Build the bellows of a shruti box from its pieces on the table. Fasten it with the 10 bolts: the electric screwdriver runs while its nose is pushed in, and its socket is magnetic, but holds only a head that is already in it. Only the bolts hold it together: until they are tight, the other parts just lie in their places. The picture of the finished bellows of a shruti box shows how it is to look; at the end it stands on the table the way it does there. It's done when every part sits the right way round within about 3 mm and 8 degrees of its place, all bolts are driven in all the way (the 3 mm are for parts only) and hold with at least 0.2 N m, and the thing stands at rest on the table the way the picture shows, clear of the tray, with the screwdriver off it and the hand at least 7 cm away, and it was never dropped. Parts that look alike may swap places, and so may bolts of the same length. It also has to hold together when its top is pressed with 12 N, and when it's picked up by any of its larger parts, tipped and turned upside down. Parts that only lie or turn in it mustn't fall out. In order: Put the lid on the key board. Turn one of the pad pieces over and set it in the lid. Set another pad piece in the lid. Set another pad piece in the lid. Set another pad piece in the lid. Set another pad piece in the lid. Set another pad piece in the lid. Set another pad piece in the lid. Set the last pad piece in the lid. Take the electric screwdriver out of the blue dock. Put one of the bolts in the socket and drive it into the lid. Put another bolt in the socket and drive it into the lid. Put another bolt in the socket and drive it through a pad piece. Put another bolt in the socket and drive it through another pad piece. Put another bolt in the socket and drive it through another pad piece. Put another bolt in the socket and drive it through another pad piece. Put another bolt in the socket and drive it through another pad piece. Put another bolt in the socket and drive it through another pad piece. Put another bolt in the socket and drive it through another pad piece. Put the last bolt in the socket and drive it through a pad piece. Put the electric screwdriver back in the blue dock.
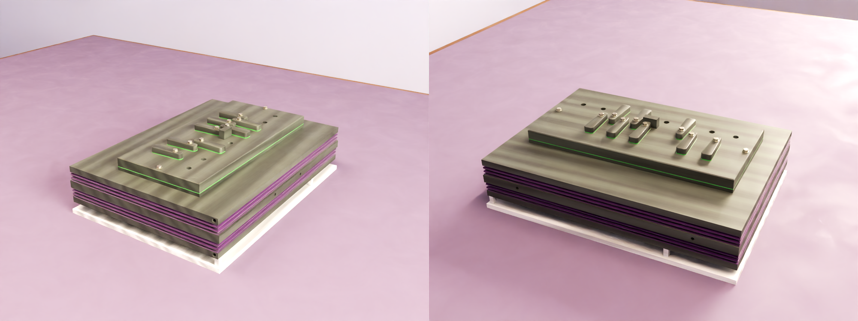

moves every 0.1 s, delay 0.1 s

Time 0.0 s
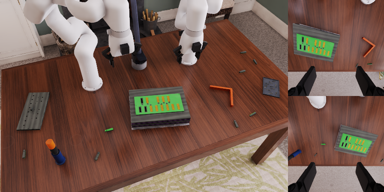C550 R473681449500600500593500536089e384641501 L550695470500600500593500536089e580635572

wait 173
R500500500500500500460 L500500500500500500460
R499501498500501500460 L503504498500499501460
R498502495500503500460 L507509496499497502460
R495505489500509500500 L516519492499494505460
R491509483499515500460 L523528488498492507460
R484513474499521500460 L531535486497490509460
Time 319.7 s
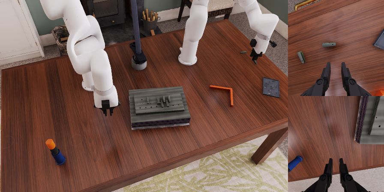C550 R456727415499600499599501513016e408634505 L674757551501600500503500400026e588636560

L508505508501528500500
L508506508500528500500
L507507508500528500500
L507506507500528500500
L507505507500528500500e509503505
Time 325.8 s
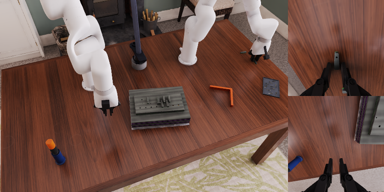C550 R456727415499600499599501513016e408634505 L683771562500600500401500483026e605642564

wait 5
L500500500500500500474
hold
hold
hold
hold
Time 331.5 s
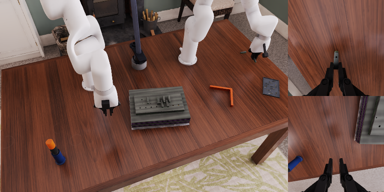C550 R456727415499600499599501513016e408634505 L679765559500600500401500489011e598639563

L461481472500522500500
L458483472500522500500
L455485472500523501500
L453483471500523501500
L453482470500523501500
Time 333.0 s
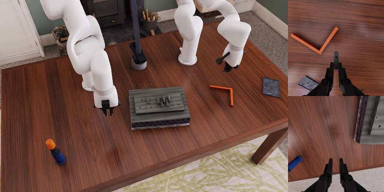C550 R456727415499600499599501513016e408634505 L619743507500600500455500589011e543638568

L454492470499523500500
L452492475499523501500
L448493478499523501500e497505517
L448493481500523501500
L448494482500523500500
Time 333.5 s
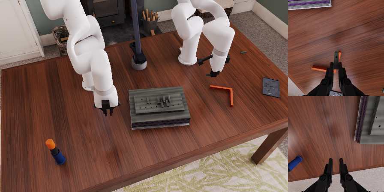C550 R456727415499600499599501513016e408634505 L594739492500600500495500600011e542641577

L447495481500524500500
L448497480500523501500e510497502
L450497479500523501500
L451496475500523501500
L452496470500523500500
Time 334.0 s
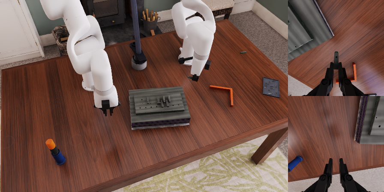C550 R456727415499600499599501513016e408634505 L565737480500600500540500591011e545640580

L454497468499522500500e517490469
L454499468499523500500
L455501468500523501500
L455502468500523501500
L455502469499523500500
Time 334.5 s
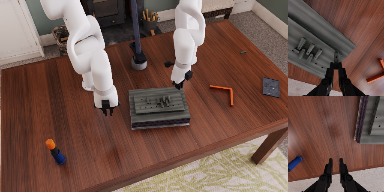C550 R456727415499600499599501513016e408634505 L543736466500600500571500570011e556635563

L452502470499523500500
L452503470499523500500
L453506472500522500500
L457511474500521500500
L463514476499519500500
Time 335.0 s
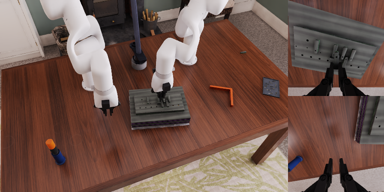C550 R456727415499600499599501513016e408634505 L517739448500600500595500533011e573639534

L472515480499515500500
L483515488499510500500
L493512494
L498509498
L499504499
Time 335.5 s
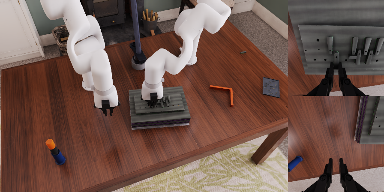C550 R456727415499600499599501513016e408634505 L507746441500600499599500514011e573649517

L501502500500500500500
hold
hold
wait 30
L500500499
L500501499
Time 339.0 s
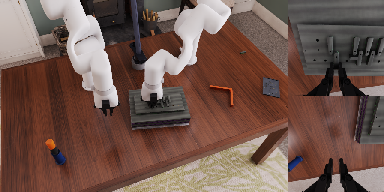C550 R456727415499600499599501513016e408634505 L507746441500600499599500514011e573649517

L500503499
L500505500
L500506500
L500506500
L500506500
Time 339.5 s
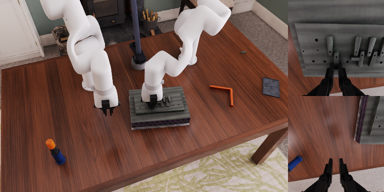C550 R456727415499600499599501513016e408634505 L507748440500600499599500514011e573650516

L500505500
L500504501
L500503500
L500502500
L500500500
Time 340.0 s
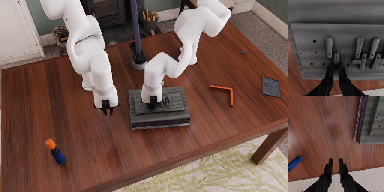C550 R456727415499600499599501513016e408634505 L507750441500600499599500514011e573650515

hold
hold
hold
hold
hold
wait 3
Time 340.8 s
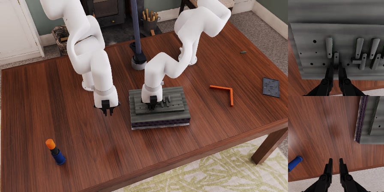C550 R456727415499600499599501513016e408634505 L507750441500600499599500514011e573650515

hold
hold
hold
hold
hold
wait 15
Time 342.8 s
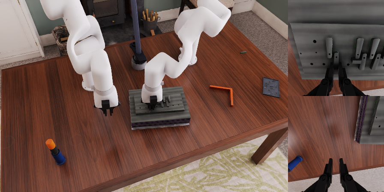C550 R456727415499600499599501513016e408634505 L507750441500600499599500514011e573650515

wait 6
L500500500500500500515
L500500500500500500505
hold
hold
L500499500
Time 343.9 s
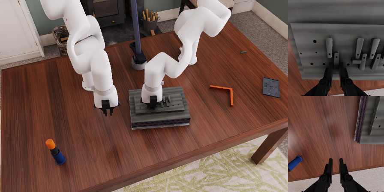C550 R456727415499600499599501513016e408634505 L507750441500600499599500514016e573650515

L500497500
L500493500
L500489500
L500490500
L500494500
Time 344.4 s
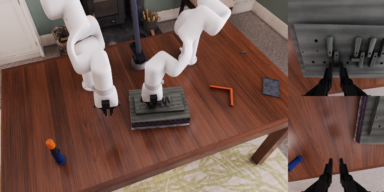C550 R456727415499600499599501513016e408634505 L507748441500600499599500514016e573649516

hold
hold
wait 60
L500499500
L501497500500499500500
L505494505500496500500
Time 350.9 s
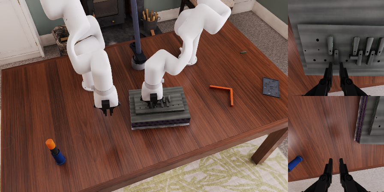C550 R456727415499600499599501513016e408634505 L507746441500600499599500514016e573649517

L511492512500491500510
L518491522500484500500
L526491530500478500500
L531494535500474501500
L535497538501472501500
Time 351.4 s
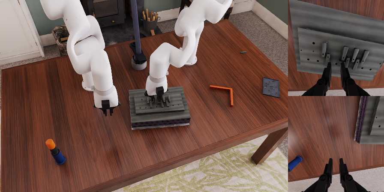C550 R456727414499600499599501513016e408634505 L513743447500600499595500531023e573641529

L537500538501470500500
L537502538501470500500
L537503538501470501500
L538502539500470501500
L537501539500470500500
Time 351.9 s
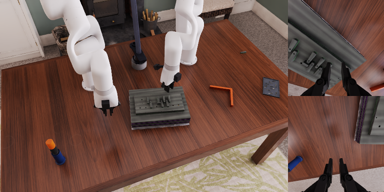C550 R456727415499600499599501513016e408634505 L530742467500600499568500574026e556635562

L538501536501470500500
L540501529501470500500
L542502522501471500500
L546503514501470500500
L550504507501470500500
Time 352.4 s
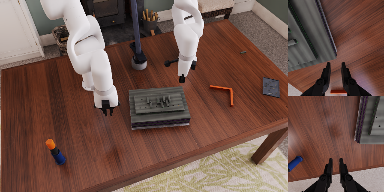C550 R456727415499600499599501513016e408634505 L552743486500600499515501599026e546641585

L551503501500471500500e490500487
L553503501500470500500
L553503502500470500500
L554503504501470500500
L552502509501471499500e497496478
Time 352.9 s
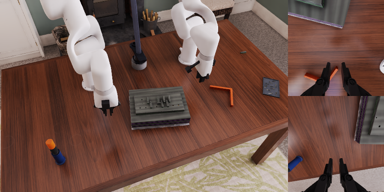C550 R456727415499600499599501513016e408634505 L576744488499600499466501594026e542641579

L552501514500471499500
L550502520500471499500
L547504523500471499500
L545504526500471499500e499498483
L545503528500470500500
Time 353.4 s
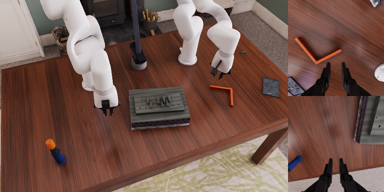C550 R456727415499600499599501513016e408634505 L605746497499600499419500559026e542639569

L541502531500471500500
L538502533501471499500
L535503537501470499500
L534502539500470499500e504499485
L531500542500470500500
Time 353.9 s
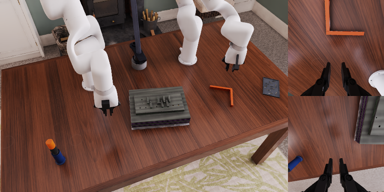C550 R456727415499600499599501513016e408634505 L624747512499600499401499515026e545638561

L529499544501470500500
L526499545501470500500
L524501545501470499500
L520502547501470499500
L515504549501471500500
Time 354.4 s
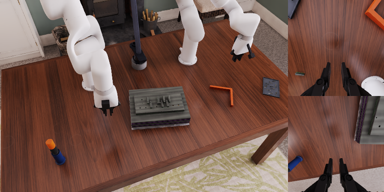C550 R456727415499600499599501513016e408634505 L640747537500600499410499456026e549637556

L511504552500471500500e510499490
L508505551501471500500
L502505550501471499500
L497506551501471499500
L494507552501470500500
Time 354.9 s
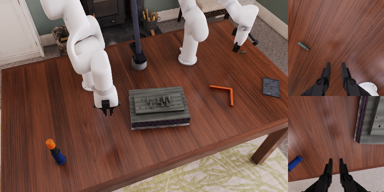C550 R456727415499600499599501513016e408634505 L645750563500600499444499417026e554636552

L495508549501471500500
L500510549501470500500
L507511545501471500500
L513511540501473500500
L516509532501478500500
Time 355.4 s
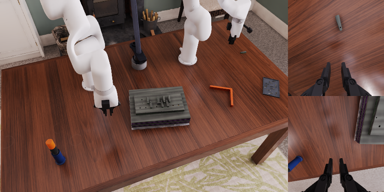C550 R456727415499600499599501513016e408634505 L644754588500600499495499400026e564634555

L514506520501485500500
L510503511501492500500
L505501504500497499500
L503500501
hold
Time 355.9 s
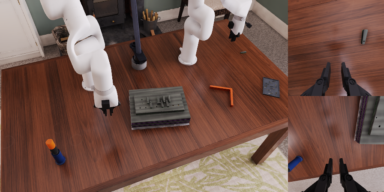C550 R456727415499600499599501513016e408634505 L649757599500600500520500402026e574634561

hold
hold
hold
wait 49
L501501500500502500500
L501501499500504501500
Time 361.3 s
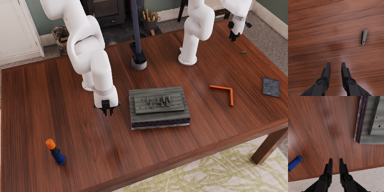C550 R456727415499600499599501513016e408634505 L650757599501600500520500402026e574633561

L503503499501509501500
L505504498501516500500
L506505497501523501500
L507503497501527501500
L508503497500529501500
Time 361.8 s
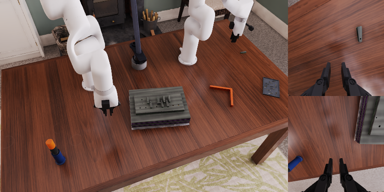C550 R456727415499600499599501513016e408634505 L652759598499600501493501400026e577634563

L507503498500529501500
L507503497500529501500
L508503496500530501500
L508504496500530501500
L507504496500529501500
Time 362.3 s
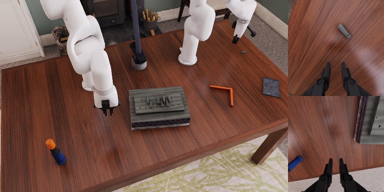C550 R456727415499600499599501513016e408634505 L656761596498600502443500418026e580634566

L507504495500530501500
L508503495500529501500
L509502495500529500500
L509503494499529500500
L507505494499530501500
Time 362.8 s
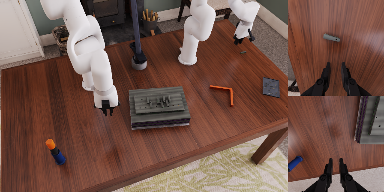C550 R456727415499600499599501513016e408634505 L660762594498600503409499459026e584635567

L509504494500530501500
L509504494500530501500
L509504494499529500500
L508504494499529500500e506502507
L507504494499529500500
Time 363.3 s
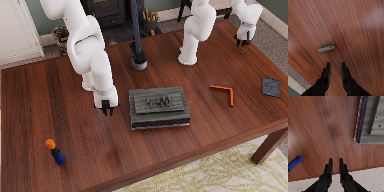C550 R456727415499600499599501513016e408634505 L664765591498600502401498511026e588636569

L509503495499529500500
L508504494499529501500
L509504493499530500500
L509504492499530500500
L508504492499529500500
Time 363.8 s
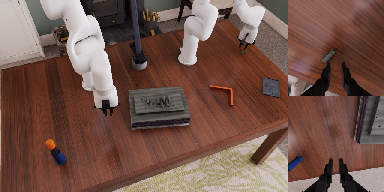C550 R456727415499600499599501513016e408634505 L669766587499600502421498561026e592637572

L508503491499529500500
L508503491499529500500
L508503493499528499500
L508503494499525499500
L505503494499521500500
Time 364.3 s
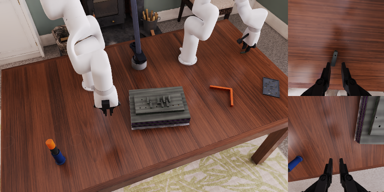C550 R456727415499600499599501513016e408634505 L673768583500600500461500592026e595639574

L504501496500514499500
L502501498500508499500
L501501498500503500500
hold
hold
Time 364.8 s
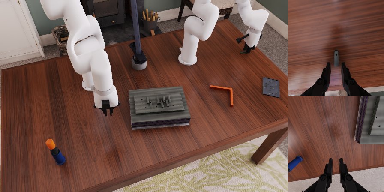C550 R456727415499600499599501513016e408634505 L674769582500600500479500598026e596640575

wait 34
L500501501
L500503501500500501500
L500505501
L500505500
L500505500
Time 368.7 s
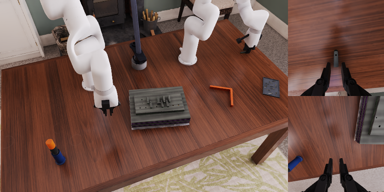C550 R456727415499600499599501513016e408634505 L675770582499600500479500598026e597640576

L500505500
L499505500
L499504501
L500500500
hold
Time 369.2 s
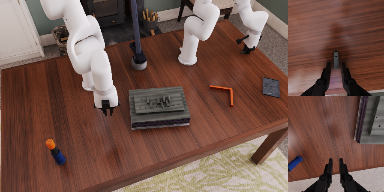C550 R456727415499600499599501513016e408634505 L675771582500600500479500598026e598641577

hold
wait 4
L500499501500500500474
hold
hold
hold
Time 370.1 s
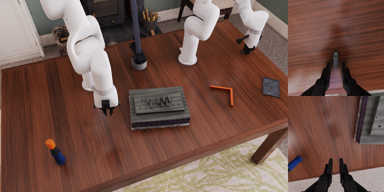C550 R456727415499600499599501513016e408634505 L675771582499600500479500598026e598641577

hold
hold
hold
hold
hold
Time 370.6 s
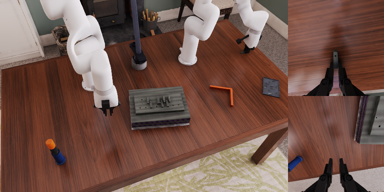C550 R456727415499600499599501513016e408634505 L675771582499600500479500598011e598641577

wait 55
R500500500500500500538
R498499499500501500500 L501499500
R496499497500503500500 L501497499
R488497492500509500500 L502491495
R479497487500515500500 L503485490500498500500
R469494481500522500500 L504481479500496500500
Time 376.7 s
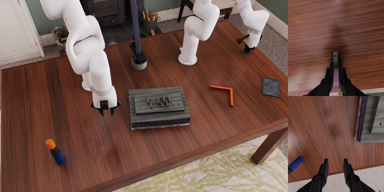C550 R454727413499600499600501508041e408634505 L675770582499600500479500598011e598640576

R464493479500526500500 L506481468500495500500
R461492477500529499500 L507484458500494500500
R460491474500530499500 L508487452500492500500
R460491473500530500500 L507489447500491501500
R459491473500530500500 L504492445500491501500
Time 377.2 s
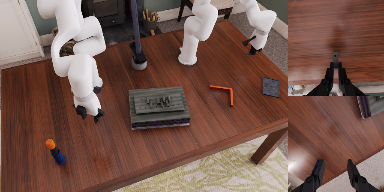C550 R438723403500600499595500467054e410634502 L678762567500600500470500595011e594638569

R458493474500529500500 L500493445500491500500
R460495474500529500500 L495492445500492500500
R461495473500529500500 L493491444500492500500
R461495473500529500500 L490492444500492500500
R464494474500528500500 L487494447500491500500
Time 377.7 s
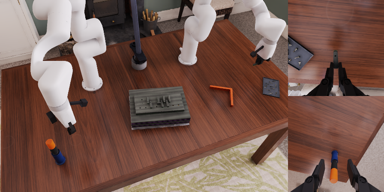C550 R415719388500600500560500420054e414634492 L678757536499600500454500589011e595638563

R466497477500526500500 L484494449500491500500
R472501480500521500500 L482494448500491500500
R480505485500515500500 L480494449500492500500
R491506491500508500500 L478494451500492500500
R495504496 L475493449499492500500e501501493
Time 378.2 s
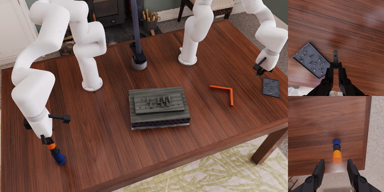C550 R400718377500600501524500403054e418637479 L671754511500600501441499581011e595638557

R498503499 L472493450500492500500
L470496455500491500500
L467497455500492500500
L469496458500492500500
L466494458499492500500
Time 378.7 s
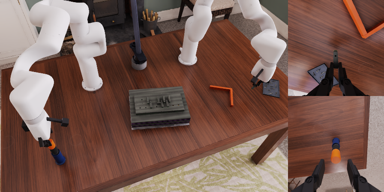C550 R398720375500600500520500402054e419638478 L656751484500600501429499570011e595638552

L462494458500492500500
L461495461500492500500
L459496464500492500500
L456497467500492500500
L454496470500492500500
